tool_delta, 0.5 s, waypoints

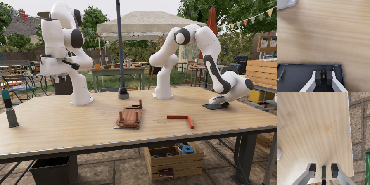R -401 110 731, 0 100 0, -14 0 -99, 30. L 570 361 1029, -24 64 73, 95 0 31, 11. Camera 380, -1 25 97, 100 3 0

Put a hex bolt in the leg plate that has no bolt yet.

R500500500 L500499501500500500489
